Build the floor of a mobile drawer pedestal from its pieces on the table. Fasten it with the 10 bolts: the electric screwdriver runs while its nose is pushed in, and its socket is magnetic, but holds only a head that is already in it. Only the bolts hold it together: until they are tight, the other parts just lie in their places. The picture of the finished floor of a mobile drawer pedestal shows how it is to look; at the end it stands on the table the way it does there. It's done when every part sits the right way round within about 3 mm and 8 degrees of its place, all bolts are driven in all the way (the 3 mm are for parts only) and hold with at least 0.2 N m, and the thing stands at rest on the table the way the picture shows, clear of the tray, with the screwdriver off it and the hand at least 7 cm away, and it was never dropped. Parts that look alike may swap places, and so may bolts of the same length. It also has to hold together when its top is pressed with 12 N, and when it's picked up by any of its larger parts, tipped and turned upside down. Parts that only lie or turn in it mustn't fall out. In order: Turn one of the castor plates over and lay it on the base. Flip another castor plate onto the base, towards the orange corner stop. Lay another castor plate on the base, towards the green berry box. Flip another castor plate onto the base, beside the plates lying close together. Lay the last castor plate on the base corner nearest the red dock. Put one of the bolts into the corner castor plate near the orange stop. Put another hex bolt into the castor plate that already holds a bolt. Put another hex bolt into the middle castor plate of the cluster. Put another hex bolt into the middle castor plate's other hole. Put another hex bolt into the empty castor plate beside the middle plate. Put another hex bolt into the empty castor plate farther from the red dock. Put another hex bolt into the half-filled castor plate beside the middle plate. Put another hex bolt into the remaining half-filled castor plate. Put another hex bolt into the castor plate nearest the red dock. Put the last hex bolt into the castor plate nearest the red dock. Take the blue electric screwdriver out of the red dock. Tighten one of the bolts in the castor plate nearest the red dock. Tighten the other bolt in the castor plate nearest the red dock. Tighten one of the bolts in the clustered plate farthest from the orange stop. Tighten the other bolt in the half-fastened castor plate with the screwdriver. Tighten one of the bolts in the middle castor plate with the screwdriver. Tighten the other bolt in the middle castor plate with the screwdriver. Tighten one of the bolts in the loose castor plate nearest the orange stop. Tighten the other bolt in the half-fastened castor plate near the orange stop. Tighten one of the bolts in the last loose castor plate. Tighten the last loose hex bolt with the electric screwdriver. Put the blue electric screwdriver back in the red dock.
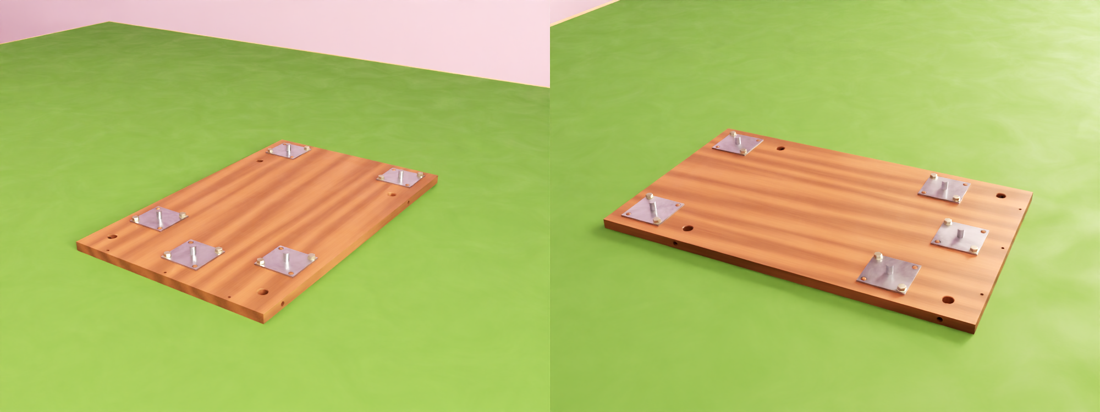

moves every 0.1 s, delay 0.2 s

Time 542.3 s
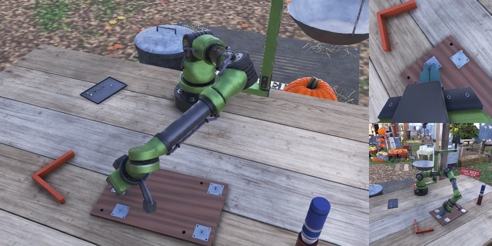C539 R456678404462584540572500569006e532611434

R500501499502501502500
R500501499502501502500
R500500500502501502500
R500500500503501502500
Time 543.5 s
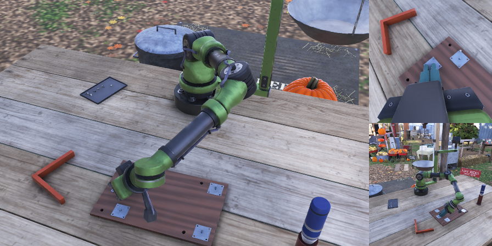C539 R456679404457576549575500566006e531617433

R501501499504502503500
R501501499505503504500
R501501499506502505500
R501500499505502504500
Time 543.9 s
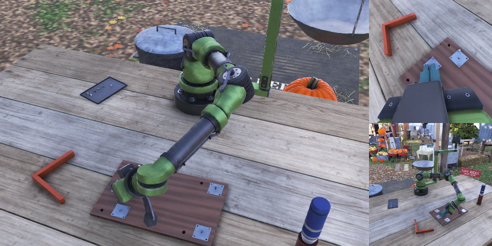C539 R456679404455571554577500564006e530620432

R501501500504503502500
R501500500502504501500
R501501500501504501500
R501501500500503500500
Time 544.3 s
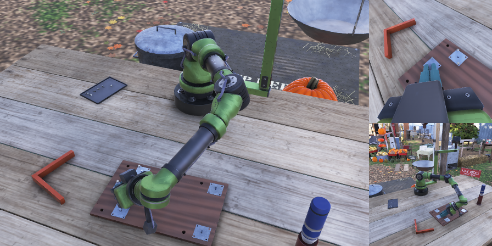C539 R457679404453565560579500561006e528625431

R501501500500503500500
R501501500500504500506
hold
R501501500
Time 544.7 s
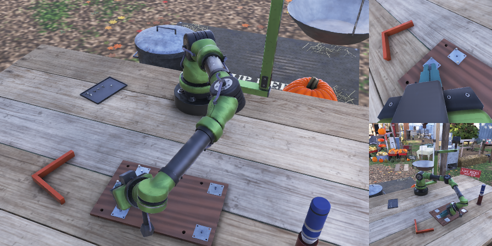C539 R457679404456564563582500557006e525626430

hold
hold
hold
hold
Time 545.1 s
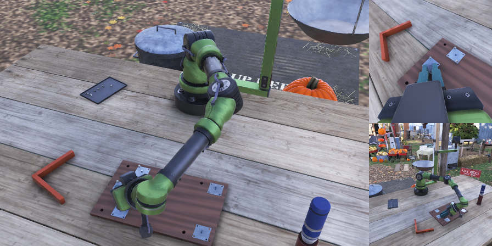C539 R457680404457563564584500555012e524626430

hold
hold
R500500500
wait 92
R500499500
R499494501
R498489504499498499508
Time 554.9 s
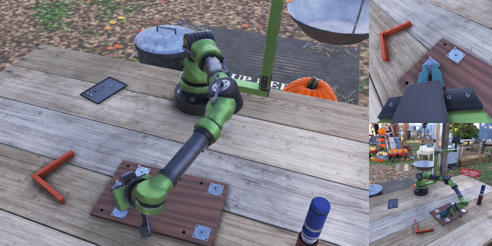C539 R457680404457564564584500555012e524626430

R493485513496492496500e524480507
R487486523492485494500
R482491531490480491500
R480497535489477488500
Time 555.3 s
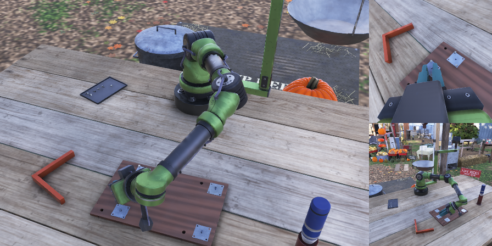C539 R456676406456566561581500559020e528622431

R479500538489475487500
R479500541490474486500
R479500542492474485500
R478500541494475485500
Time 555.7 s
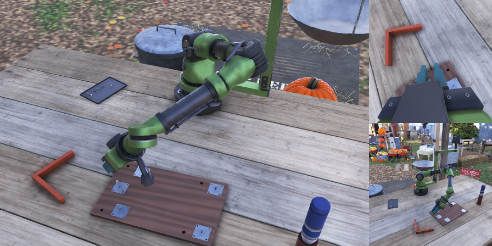C539 R447674421453581534558500582020e538602440

R479500540495475485500
R480500540496474484500
R482500542498473485500
R483500544500473486500
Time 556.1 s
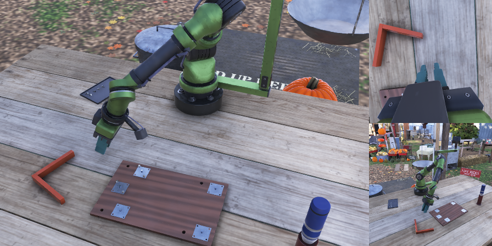C539 R439674438464593509523500597020e519575453

R485501545501473487500
R487501546502472487500
R489501548504471488500
R491501551505471490500
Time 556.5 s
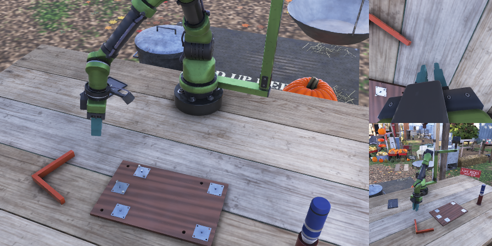C539 R432674456484599497484500599020e495563471

R494500551505471491500
R497499551505471492500
R497499551505471494500
R497500552505471496500
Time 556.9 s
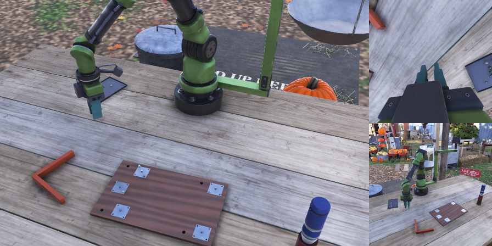C539 R428674477500600500445500583020e484563480

R498501553505471497500
R500502554505471498500
R503502553505472498500
R505501551505472499500
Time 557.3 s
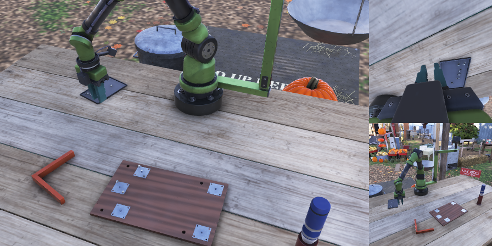C539 R427674500505599508415500553020e479563487

R506499549505472499500
R507500546505474499500
R505506535504481500500
R502512523502487500500
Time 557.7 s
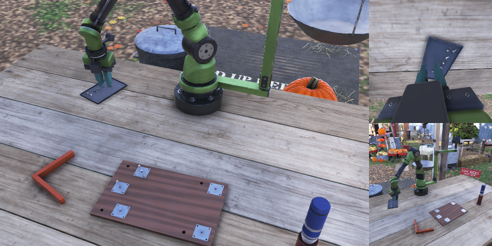C539 R429675522502599517401500514020e478561495

R501513512
R500511504e490505497
R500506500
hold
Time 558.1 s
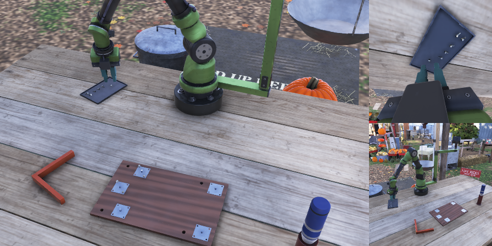C539 R430679533499598520400500493020e475562499

hold
R499500500
hold
hold
hold
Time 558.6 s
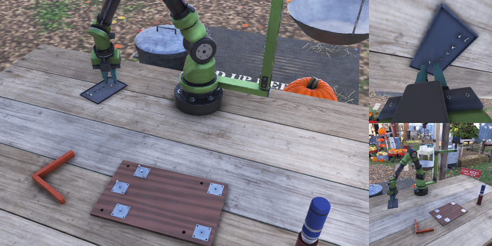C539 R430680533499598520400500494020e473563498

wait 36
R500500500500500500492
R501501500
hold
R501501500500501500500
R500502500500502500500
R500503500
